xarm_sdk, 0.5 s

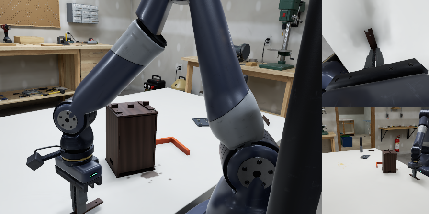R 349 213 33, 0 0 -100, 100 6 0, 7. Base. Camera -124 472 436, 65 -71 -29, -72 -69 6
arm.set_servo_cartesian([349.4, 212.8, 32.9, -180.0, 0.0, 93.5])
arm.set_gripper_position(51)
base.move(0.0, 0.0, 0.0)

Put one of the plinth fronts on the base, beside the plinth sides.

arm.set_servo_cartesian([356.6, 188.3, 94.1, -180.0, 0.0, 66.1])
arm.set_gripper_position(0)
base.move(0.0, 0.1, 0.0)
